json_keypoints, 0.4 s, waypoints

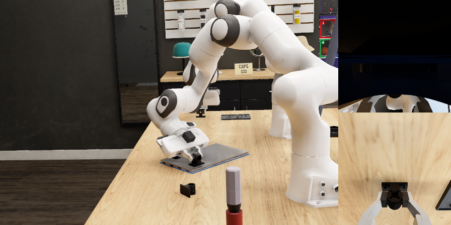R 455 -718 30, 0 1 -100, -100 0 0, 23. L 429 84 41, -60 56 -57, -69 -73 0, 25. Camera 285 1829 600, 13 -97 -22, -99 -12 -5
{"right": {"points": [455.3, -719.3, 150.2, 476.8, -718.5, 30.2, 434.0, -718.4, 30.2]}, "left": {"points": [500.8, 16.7, 109.9, 413.8, 67.8, 41.2, 444.6, 100.5, 41.2]}}

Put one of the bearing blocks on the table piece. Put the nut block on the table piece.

{"right": {"points": [455.4, -718.9, 150.4, 465.5, -718.1, 30.5, 445.5, -718.0, 30.4]}, "left": {"points": [500.4, 16.8, 109.2, 407.0, 61.0, 40.2, 451.0, 107.4, 40.2]}}
